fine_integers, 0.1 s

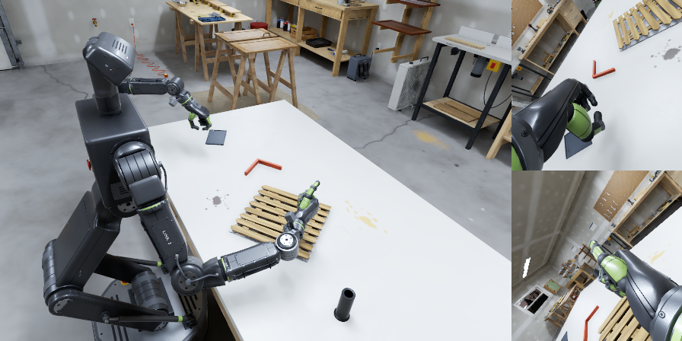R 522 -309 231, 25 96 11, 95 -26 15, 0, tips 66 95 79, 22 35 64, 6 32 58, -11 29 53, -27 35 68. L 401 294 172, 0 0 -100, -82 57 0, 4, tips 18 -33 106, 18 -61 108, 7 -44 74, -10 -40 66, -21 -39 60. Base. Camera -53 -999 942, 41 70 -59, 88 -48 4
52169,-30936,23065,-12481,-11278,-15672,0,6562,9472,7939,2169,3500,6369,554,3182,5791,-1150,2889,5267,-2684,3515,6750,40072,29350,17205,14547,-27805,50,409,1774,-3319,10604,1801,-6086,10757,660,-4369,7412,-974,-4011,6617,-2110,-3896,5984,0,0,0

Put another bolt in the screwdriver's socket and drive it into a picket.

52156,-30941,23519,-12499,-11314,-15652,21,6472,9523,7938,2187,3725,6054,536,3570,5613,-1173,3126,5048,-2712,3571,6507,40086,29347,17212,14552,-27812,68,418,1776,-3303,10607,1791,-6077,10746,657,-4376,7428,-981,-4064,6568,-2094,-3903,5986,1,5,-1
